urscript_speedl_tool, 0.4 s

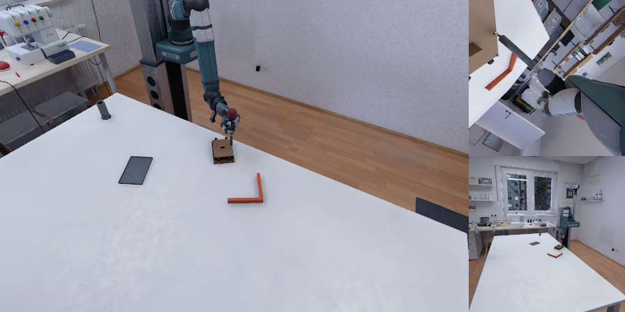R -21 614 744, -22 1 -97, 97 -7 -22, 0, tips 35 65 102, 20 40 65, 5 40 64. Base. Camera 780, 1 71 70, 100 -2 0

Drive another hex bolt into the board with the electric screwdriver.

speedl(in_tool([-0.010, -0.001, 0.000, 0.00, 0.00, 0.00]), a=5)
rq_move(255)
set_thumb([0.000, 0.000, 0.000])
set_index([0.000, 0.000, 0.000])
set_middle([0.000, 0.000, 0.000])
set_base([0.000, 0.000, 0.000])
